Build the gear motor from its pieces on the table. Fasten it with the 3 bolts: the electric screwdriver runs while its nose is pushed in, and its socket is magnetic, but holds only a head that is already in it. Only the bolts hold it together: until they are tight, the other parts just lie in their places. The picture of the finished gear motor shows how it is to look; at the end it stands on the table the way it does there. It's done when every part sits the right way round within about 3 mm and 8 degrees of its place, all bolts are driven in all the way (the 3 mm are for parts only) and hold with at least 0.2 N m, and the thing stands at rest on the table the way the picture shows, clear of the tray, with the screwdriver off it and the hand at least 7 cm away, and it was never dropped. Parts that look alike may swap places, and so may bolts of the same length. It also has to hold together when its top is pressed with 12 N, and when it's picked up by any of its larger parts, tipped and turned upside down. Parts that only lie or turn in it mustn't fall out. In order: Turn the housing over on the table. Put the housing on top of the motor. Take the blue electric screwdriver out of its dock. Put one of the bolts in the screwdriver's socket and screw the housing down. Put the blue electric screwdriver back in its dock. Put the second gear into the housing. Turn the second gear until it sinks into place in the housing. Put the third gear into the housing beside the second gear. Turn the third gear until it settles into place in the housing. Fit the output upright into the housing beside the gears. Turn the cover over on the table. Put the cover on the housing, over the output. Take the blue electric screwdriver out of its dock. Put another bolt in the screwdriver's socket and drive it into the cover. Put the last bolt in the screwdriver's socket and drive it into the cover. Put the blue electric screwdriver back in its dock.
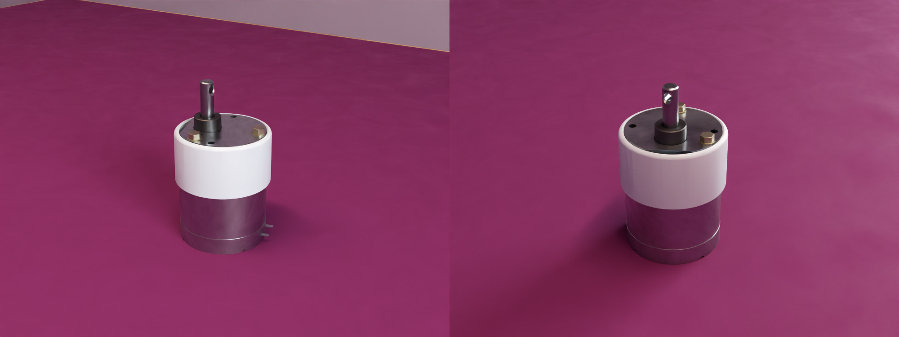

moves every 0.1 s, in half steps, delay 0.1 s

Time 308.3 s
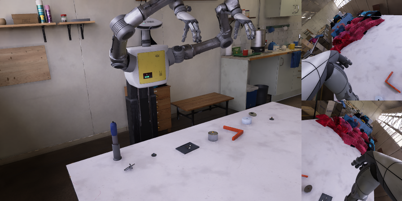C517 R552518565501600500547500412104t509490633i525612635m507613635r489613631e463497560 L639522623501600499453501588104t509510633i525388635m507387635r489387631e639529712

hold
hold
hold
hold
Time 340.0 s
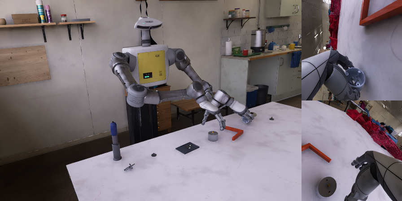C517 R581638560501600500575499433104t509490633i525612635m506613635r489613631e474585558 L653657623562573528455504589057t513485634i526412635m507412635r489454560e603626718

L505482503481500541500t500482498
L505486503478500543500t500482498
L505488503478500543500t500482497
L507492505478500543500t500482497
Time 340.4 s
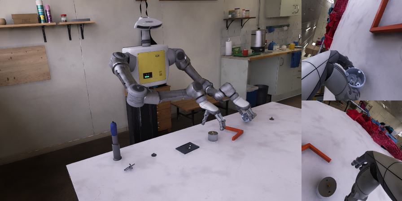C517 R581638560501600500575499433104t509490633i525612635m506613635r489613631e474585557 L653654624538591517454503589057t513485634i526413635m507412635r489454560e605623721

L507494505479500545500t500482497
L507496505478500546500t500482497
L508498504478500546500t500482498
L507500505478498546500t500482498
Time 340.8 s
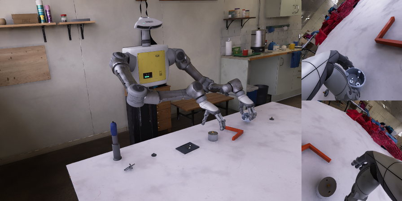C517 R581638560501600500575499433104t509490633i525612635m506613635r489613631e474585557 L654654624507600502454501589057t513485634i526413635m507412635r489454560e608620725

L508502507478498546500t500482498
L508504507478500546500t500482497
L508508507478500546500t500482497
L508510507478500546500t500482497
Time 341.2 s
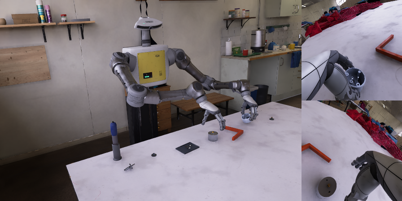C517 R581638560501600500575499433104t509490633i525612635m506613635r489613631e474585557 L655655624474596487454499589057t513485634i526413635m507412635r489454560e610617727

L509512505478498546500t500482497
L508514504478498543500t500482498
L507516505480500542500t500482498
L503514503485500530500t500482498
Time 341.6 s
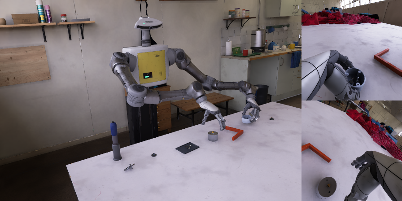C517 R581638560501600500575499433104t509490633i525612635m506613635r489613631e474585557 L656658625446580473453498588057t513485634i526413635m507412635r489454560e611617724

L500510503493500516500t500482497
L497508503498500507500t500482497
L497506503t500484498i499507500m499509499
Lt500493500i500503500m500504500
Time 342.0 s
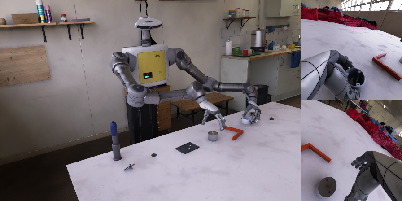C517 R581638560501600500575499433104t509490633i525612635m506613635r489613631e474585557 L656660625437571469454498589057t513485634i526413635m507412635r489454560e612618720

Lt500501500i500499500m501500500
Lm500499500
Li500499500
Lt500501500i500499500m500499500
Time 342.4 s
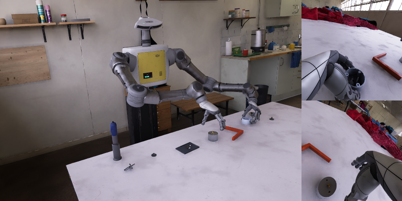C517 R581638560501600500575499433104t509490633i525612635m506613635r489613631e474585557 L656660625437571469454497589060t512487634i526411635m508411636r489454560e612618720

Li500498500m500498500
Lt499506500i500495500m500494500r500501502
Lt499507500i500494500m500493500r500501506
Lt499505500i499495500m500496500r500501507
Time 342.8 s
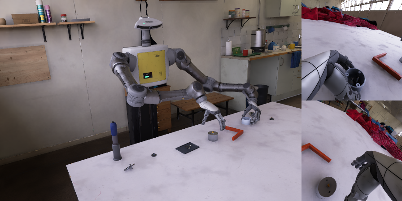C517 R581638560501600500575499433104t509490633i525612635m506613635r489613631e474585557 L656660625437571469454497589067t512490634i526408636m507407636r489454561e612618720

Lr500501506
Lr500501505
Lr500502504
L497494500
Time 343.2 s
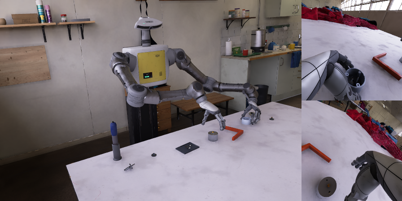C517 R581638560501600500575499433104t509490633i525612635m506613635r489613631e474585557 L656660625437571469454497589073t511494634i525404636m507405636r489456569e612618720

L497486500m499500500
L497476503r500500501
L497468503
L498464501
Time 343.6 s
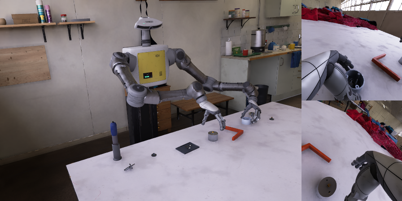C517 R581638560501600500575499433104t509490633i525612635m506613635r489613631e474585557 L656657625437571469454497589073t511494634i525404636m507404636r489457571e612617720

L498462501
L498466501
L497474500
L497484500
